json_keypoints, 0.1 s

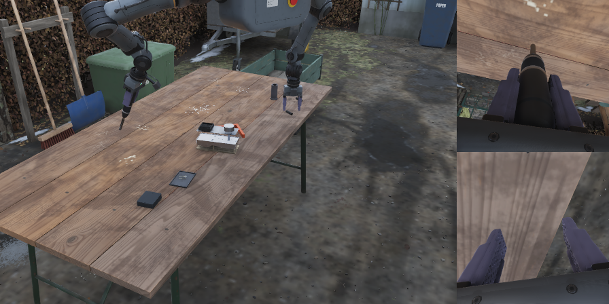R 288 -502 80, -6 4 -100, -63 -77 0, 68. L 405 372 295, 36 21 -91, -50 86 0, 33. Base. Camera -1179 1071 975, 69 -54 -48, -61 -79 0
{"right": {"points": [294.4, -506.8, 199.8, 315.6, -467.6, 79.9, 259.9, -536.0, 80.2]}, "left": {"points": [361.0, 346.3, 403.4, 391.3, 394.9, 294.7, 418.2, 349.0, 294.7]}, "base": [0.0, 0.0, 0.000]}

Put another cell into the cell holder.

{"right": {"points": [286.4, -544.4, 184.7, 310.4, -507.2, 64.7, 255.8, -576.5, 64.7]}, "left": {"points": [361.0, 346.4, 404.4, 399.8, 381.0, 295.7, 410.0, 363.4, 295.7]}, "base": [-0.2, -0.1, 0.000]}
